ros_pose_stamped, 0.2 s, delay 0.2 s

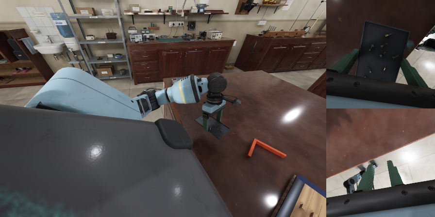R 300 -440 155, 0 -1 -100, -34 -94 1, 31. L 509 336 121, 7 -24 -97, -96 -28 0, 96. Base. Head 70 41. Camera 153 80 533, 26 71 -66, 94 -34 0
right_pose: {position: {x: 0.2999, y: -0.4397, z: 0.1553}, orientation: {x: 0.985, y: -0.175, z: -0.001, w: 0.003}}
right_gripper: {position: 0.0306}
left_pose: {position: {x: 0.5093, y: 0.3358, z: 0.1205}, orientation: {x: 0.793, y: -0.596, z: 0.101, w: 0.076}}
left_gripper: {position: 0.0957}
base: {forward: 0.0000, left: 0.0000, turn_left: 0.000}
head: {pan: 1.221, tilt: 0.714}

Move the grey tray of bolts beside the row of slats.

right_pose: {position: {x: 0.2995, y: -0.4402, z: 0.1551}, orientation: {x: 0.985, y: -0.175, z: -0.001, w: 0.002}}
left_pose: {position: {x: 0.5235, y: 0.2416, z: 0.1048}, orientation: {x: 0.715, y: -0.687, z: 0.094, w: 0.089}}
left_gripper: {position: 0.0858}
